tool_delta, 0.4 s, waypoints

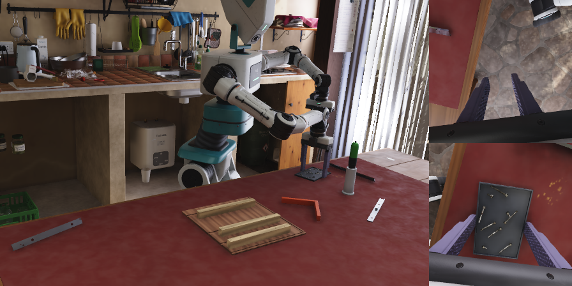R 469 688 1894, 1 100 -1, 74 -1 -67, 96. L 532 590 2174, 0 100 1, -86 0 52, 43. Base. Camera 702, 2 29 96, 100 -5 0

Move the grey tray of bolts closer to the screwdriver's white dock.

R500500501500500500518 L500500500500500501500 B499500500
